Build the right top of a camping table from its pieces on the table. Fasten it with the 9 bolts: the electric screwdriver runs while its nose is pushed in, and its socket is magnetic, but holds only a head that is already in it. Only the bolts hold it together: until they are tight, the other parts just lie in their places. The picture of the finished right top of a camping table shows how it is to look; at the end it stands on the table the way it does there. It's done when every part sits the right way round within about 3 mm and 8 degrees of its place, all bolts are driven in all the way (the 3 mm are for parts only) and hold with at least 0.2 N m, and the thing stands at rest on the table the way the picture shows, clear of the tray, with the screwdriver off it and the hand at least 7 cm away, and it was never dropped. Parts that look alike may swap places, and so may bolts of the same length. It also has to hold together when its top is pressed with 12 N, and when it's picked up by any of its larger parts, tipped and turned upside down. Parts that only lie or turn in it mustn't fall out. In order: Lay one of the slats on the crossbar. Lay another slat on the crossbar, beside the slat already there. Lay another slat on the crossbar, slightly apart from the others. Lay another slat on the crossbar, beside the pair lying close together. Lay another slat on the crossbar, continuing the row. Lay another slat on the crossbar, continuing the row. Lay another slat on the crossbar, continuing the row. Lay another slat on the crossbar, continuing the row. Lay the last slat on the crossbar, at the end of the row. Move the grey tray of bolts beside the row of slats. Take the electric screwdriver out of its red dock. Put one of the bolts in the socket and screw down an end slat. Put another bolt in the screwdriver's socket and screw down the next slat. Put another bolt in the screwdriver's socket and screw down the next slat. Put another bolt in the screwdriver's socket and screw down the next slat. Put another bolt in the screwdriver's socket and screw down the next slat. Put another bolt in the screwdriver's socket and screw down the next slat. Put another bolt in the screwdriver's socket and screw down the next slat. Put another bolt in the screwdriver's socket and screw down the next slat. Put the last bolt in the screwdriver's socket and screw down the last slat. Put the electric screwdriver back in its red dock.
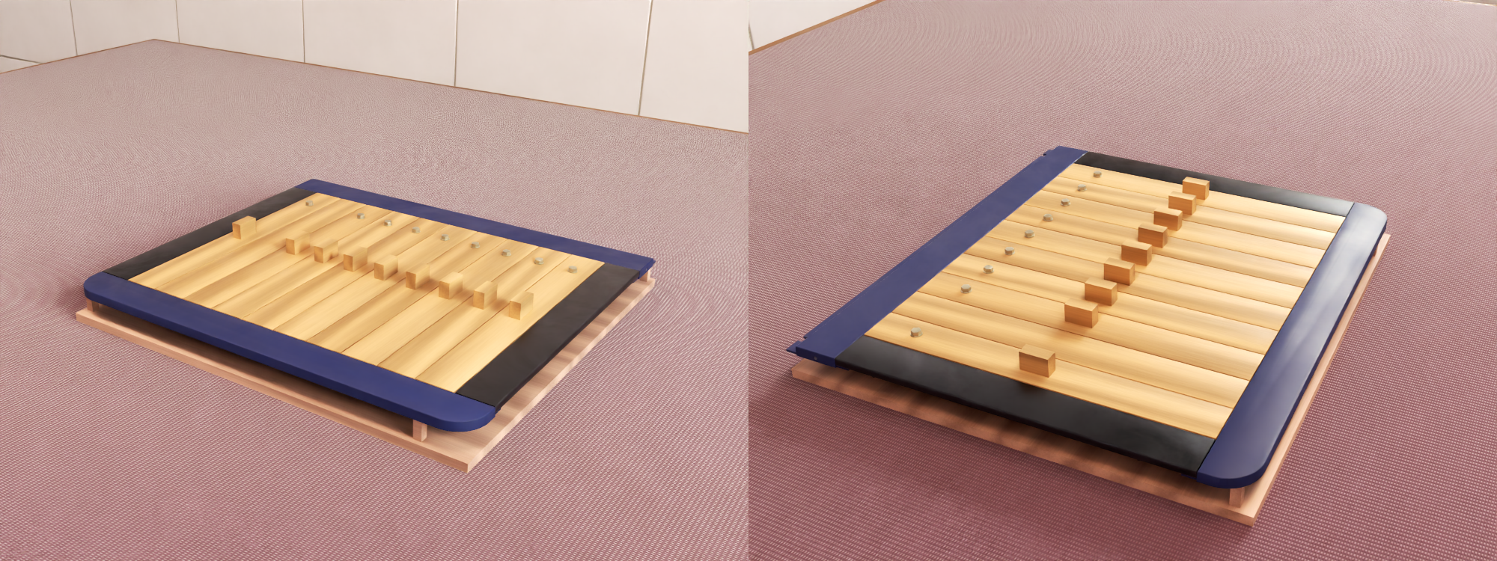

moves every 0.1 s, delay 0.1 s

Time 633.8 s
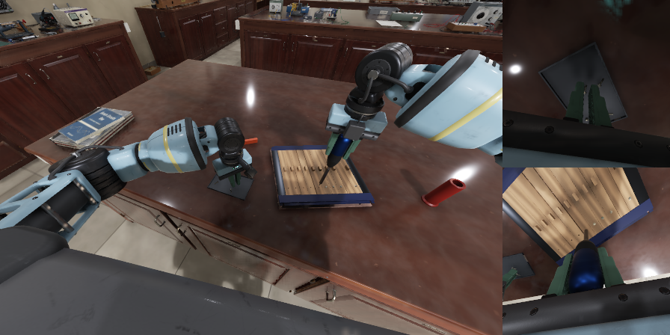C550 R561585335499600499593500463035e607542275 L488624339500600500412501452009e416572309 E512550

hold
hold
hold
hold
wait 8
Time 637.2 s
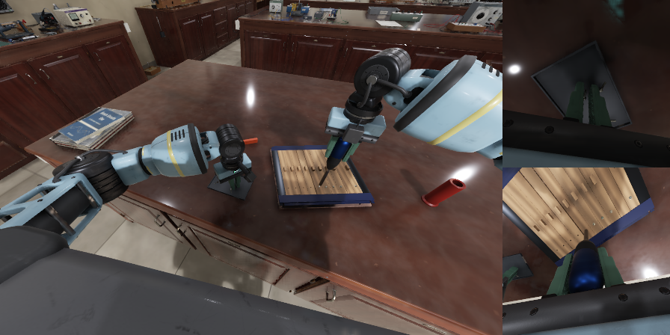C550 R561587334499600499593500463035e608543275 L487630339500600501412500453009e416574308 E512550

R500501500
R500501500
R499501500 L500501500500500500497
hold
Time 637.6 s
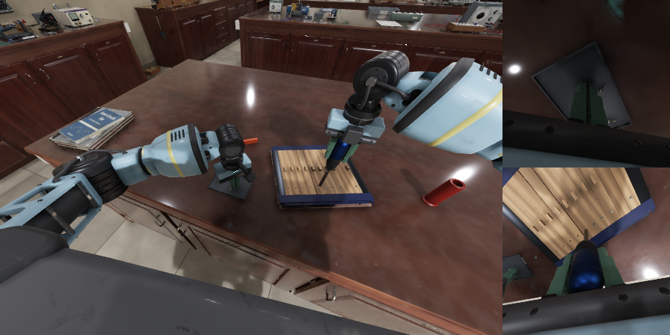C550 R561587334499600499593500463035e608544274 L487630339500600501412500453003e416574308 E512550

hold
R500499500 L500501500500500500505
hold
hold
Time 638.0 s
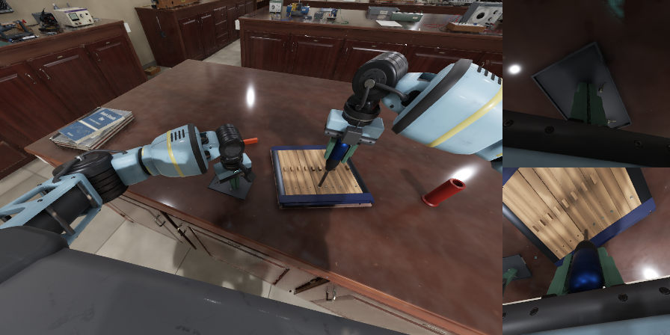C550 R561588334499600499593500463035e608544275 L487630339500600501412500453002e416574308 E512550

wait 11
L500499500
L500496500
L500488500
L500478500500499500500
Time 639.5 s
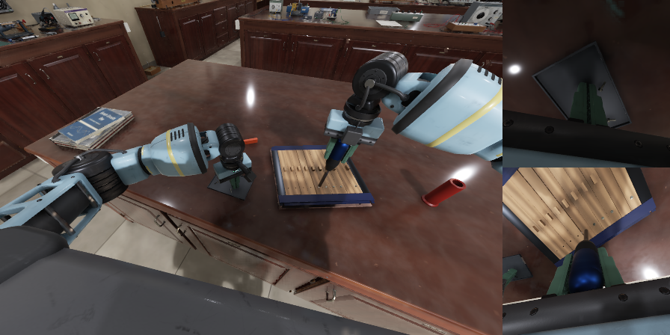C550 R561588334499600499593500463035e608544274 L487628339500600501412500453002e416574308 E512550

R499500500 L504475501499491498500e500488503
R499501500 L509479502498481495500
R500502500 L514486503497469493500
R501503500 L519493503495459491500
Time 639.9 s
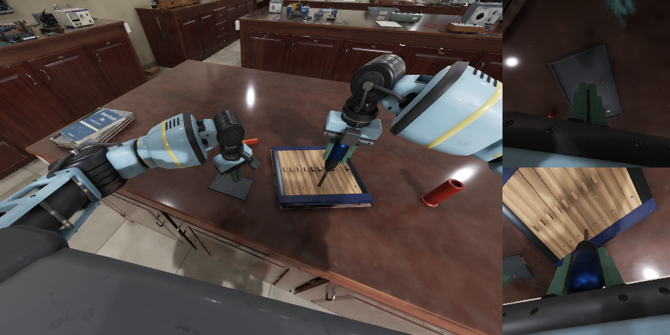C550 R561589334499600499593500463035e608544275 L490620340505600499423503436002e417571310 E512550

R500502500 L522496505493454491500
R500503500 L523498506491451490500
R500503500 L522499506489451490500
R500504501 L522499506487451490500
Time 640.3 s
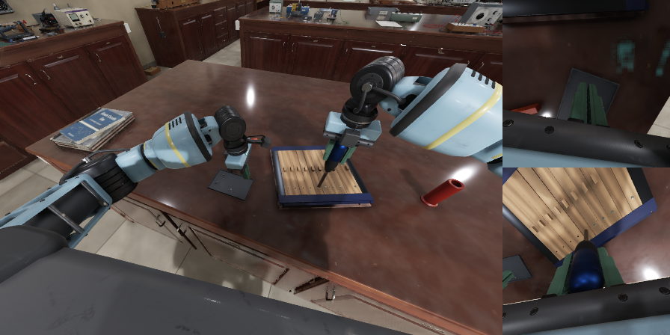C550 R561590335499600499593500463035e608545275 L499618342521598496483500401002e420576309 E512550

L523498506485451491500e509511497
R499504500 L523498505483452491500
L522498505481455491500
L522498506480457491500
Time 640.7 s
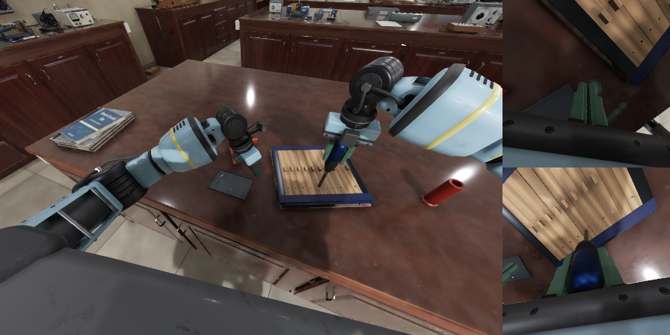C550 R561590335500600499593500463035e608545275 L509617344537593494551474418002e424581307 E512550

R501504500 L521499506478458492500
L521499505476458492500
L521498506474459492500
R500504500 L521498506473460493500e512508495
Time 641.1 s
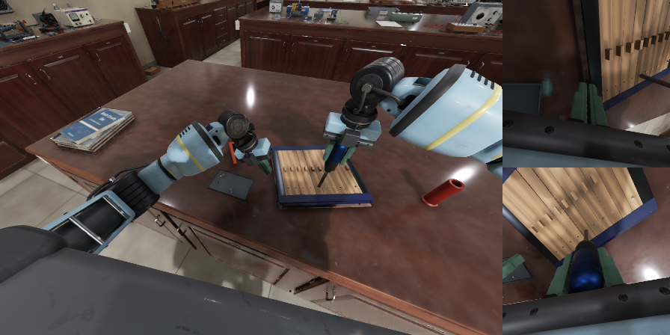C550 R561590335499600499593500463035e608545275 L519616346553585492582447477002e430587304 E512550

L521498505472462493500
L520498505471464493500
R500505500 L519498506470466493500
L519498505469467493500
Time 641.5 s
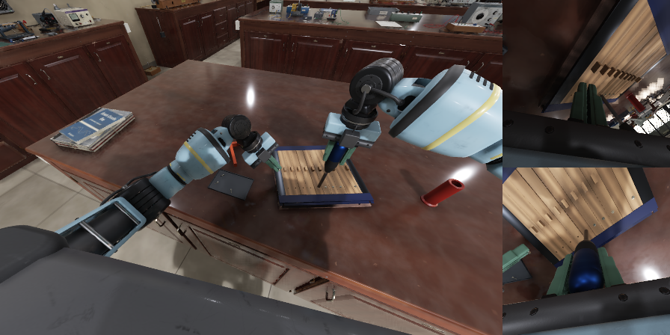C550 R561590335500600499593500463035e608545275 L527615349566575491569445546002e436591302 E512550

L519498505469470494500
L518499505470472494500
L517499505471474495500
R500505500 L515501505471477495500
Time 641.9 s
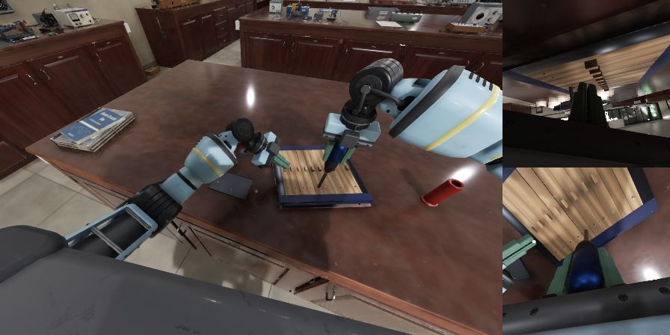C550 R561591335500600499593500463035e608545275 L536615351577564490534473590002e443594299 E512550

L512502504478483496500
L507504502487490498500
L503503501494495499500
hold
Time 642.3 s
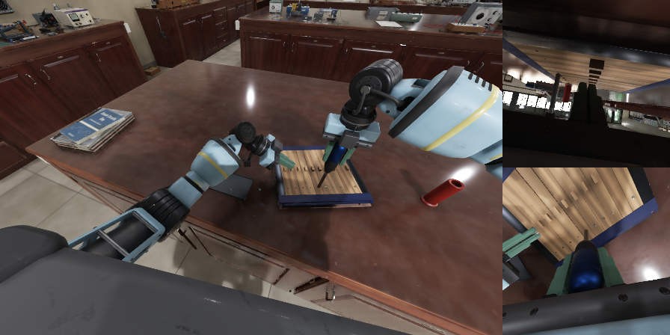C550 R561591335500600499593500463035e608545275 L540616352581557490512500599002e448595297 E512550

hold
R500505500
hold
hold
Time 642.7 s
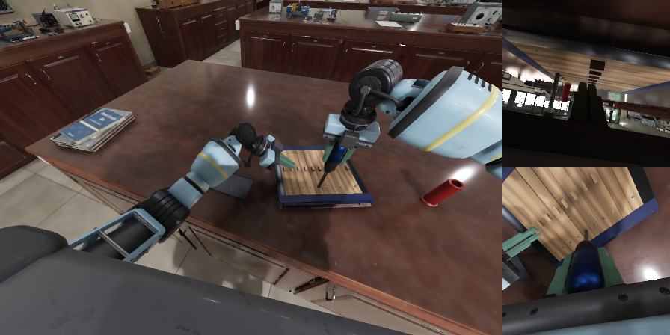C550 R561591335500600499593500463035e608546275 L540616352582557491511500599002e448596297 E512550

hold
hold
R500505500
hold
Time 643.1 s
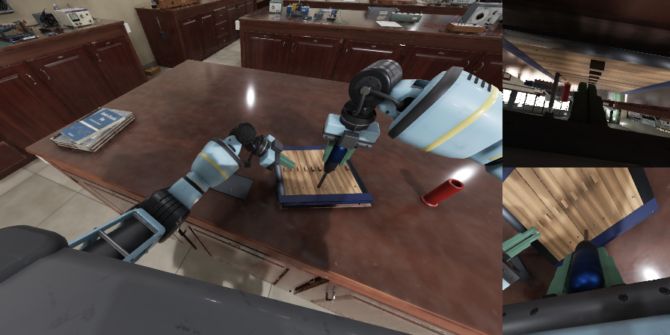C550 R561591335500600499593500463035e608546275 L540616352582557491512500599002e448596297 E512550

hold
hold
hold
hold
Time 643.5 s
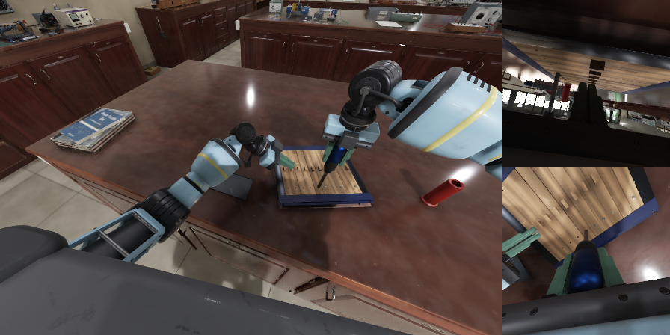C550 R561591335500600499593500463035e608546275 L540616352582557491512500599002e448596297 E512550

R500505500
hold
hold
hold
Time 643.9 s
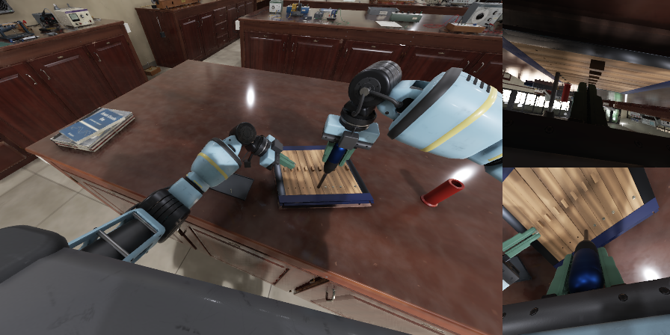C550 R561591335500600499593500463035e608546275 L540616352582557491512500599002e448596297 E512550

R501504500500501500500
hold
hold
hold
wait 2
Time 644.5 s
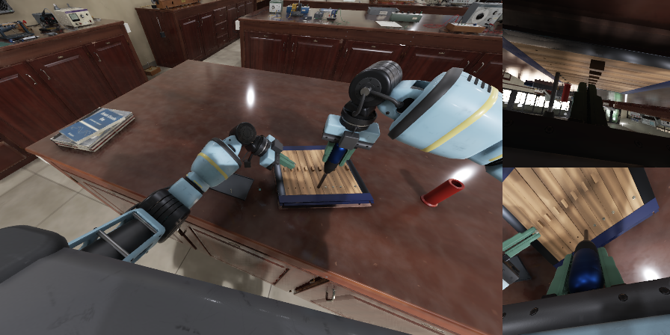C550 R561591335499600499593500463035e608546275 L540616352582557491512500599002e448596297 E512550

hold
hold
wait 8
R500504500
R500502500
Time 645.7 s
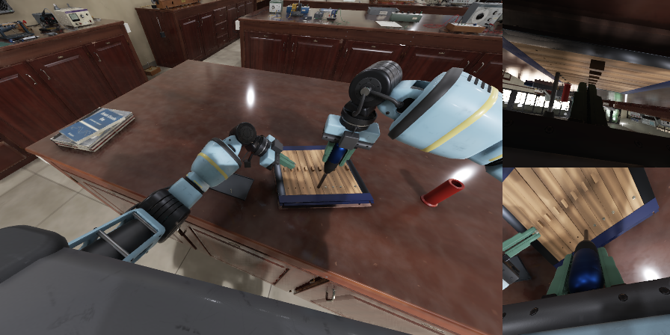C550 R561591335499600499593500463035e608546275 L540616352582557491512500599002e448596297 E512550

R500501500
R500499500500499500500
R500499500500497500500
R500498500500496500500
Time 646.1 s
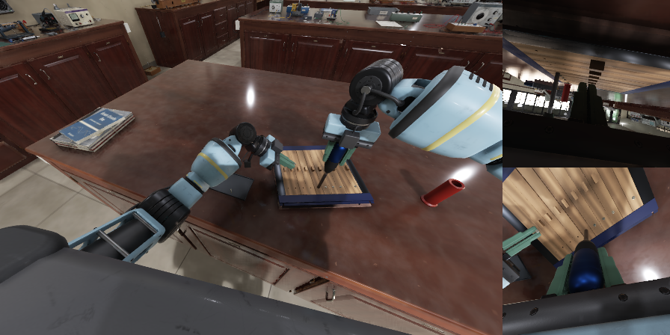C550 R561591334500600499593500464035e608545275 L540616352582557491512500599002e448596297 E512550

R500496500
R500495500500498500500
R500494500
hold
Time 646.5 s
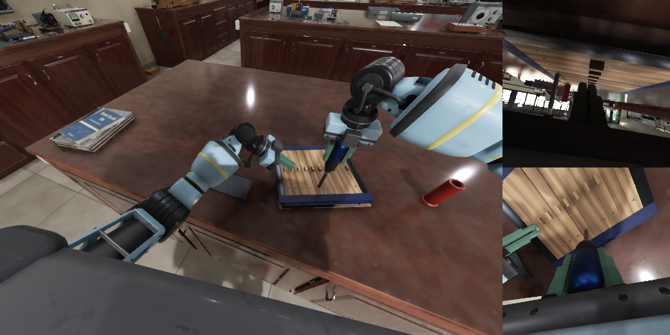C550 R561590334499600499595500468035e608545274 L540616352582557491512500599002e448596297 E512550

hold
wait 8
R500498500
R500493501500502500500
R499487504501503502500
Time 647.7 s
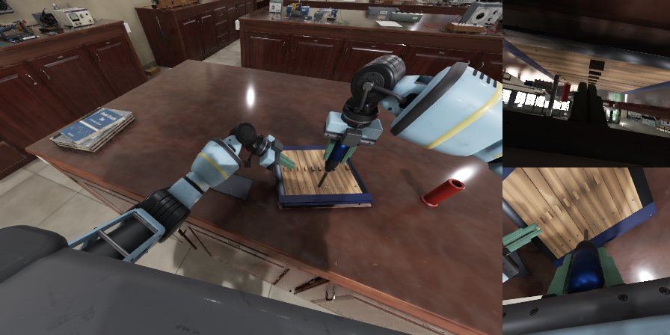C550 R561589334500600499595500468035e608545275 L540616352582557491512500599002e448596297 E512550

R498480512501504509500
R497476520501503516500
R496476530503502522500
R494480534504501525500
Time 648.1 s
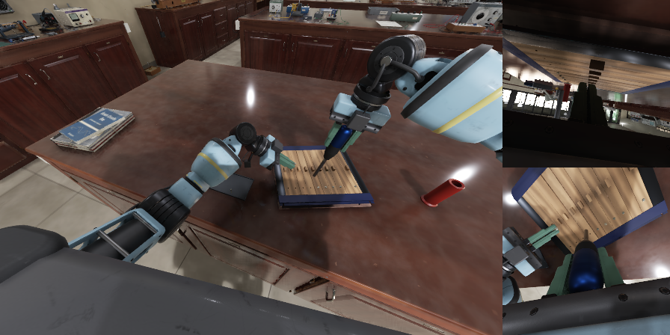C550 R560580341482598501592517463035e607543275 L540616352582557491512500599002e448596297 E512550

R494491526503500520500
R494502516502500512500
R496507507
R497506502
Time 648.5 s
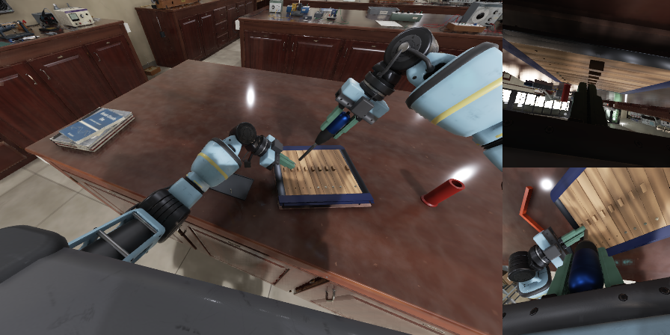C550 R558578351458591505584540464035e604546277 L540616352582557491512500599002e448596297 E512550

R498503500
hold
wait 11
R499500499
R498501497
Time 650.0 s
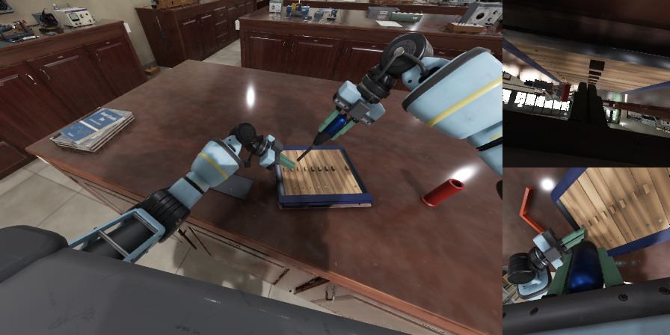C550 R557579351459591505584540464035e604547277 L540616352582557491512500599002e448596297 E512550

R497503496
R497503497
R497503498 L499499500
hold
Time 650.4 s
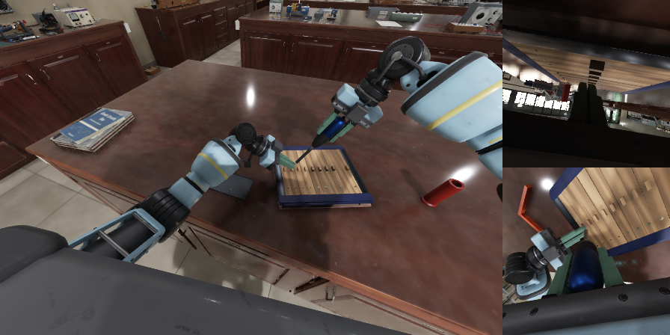C550 R556581350459591505584540464035e604548277 L540616352582557491512500599002e448596297 E512550

R499501499
R499502500
R498504500
R497505500 L501499500
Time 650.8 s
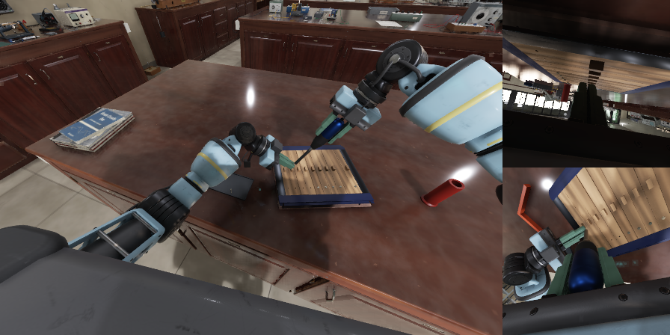C550 R555582350459591505584540464035e605548277 L539616352581557491512500599002e448596297 E512550

R497506500
R496506500
R496506500500500501500
hold
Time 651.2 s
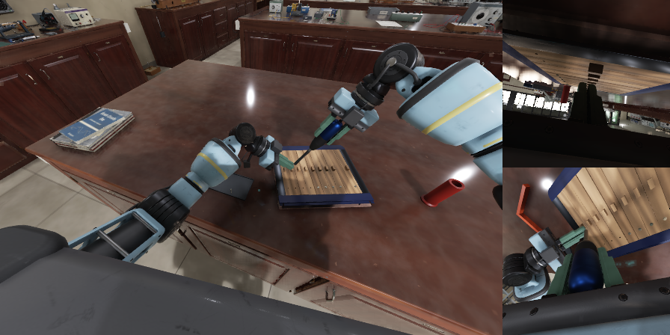C550 R555583350459591505584540464035e604549277 L539617352581558491511500599002e448596297 E512550

hold
hold
hold
hold
